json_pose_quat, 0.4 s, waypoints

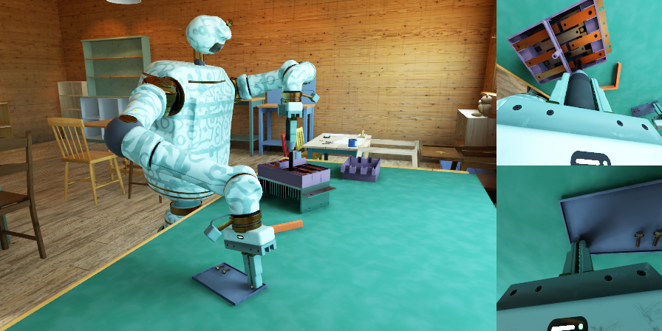R 513 -494 18, 16 -6 -99, -94 31 -17, 4. L 424 27 248, 0 -1 -100, 50 -87 0, 37. Base. Camera 800 -1144 445, -41 88 -23, 91 41 -1
{"right": {"position": [0.513, -0.494, 0.018], "rotation": [0.049, -0.584, 0.807, -0.070], "gripper": 0.004}, "left": {"position": [0.424, 0.027, 0.248], "rotation": [0.003, 0.966, 0.259, -0.002], "gripper": 0.037}, "base": [0.000, 0.000, 0.000]}

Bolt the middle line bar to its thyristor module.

{"right": {"position": [0.514, -0.494, 0.018], "gripper": 0.000}, "left": {"position": [0.424, 0.027, 0.242], "rotation": [0.003, 0.966, 0.258, -0.005], "gripper": 0.027}}
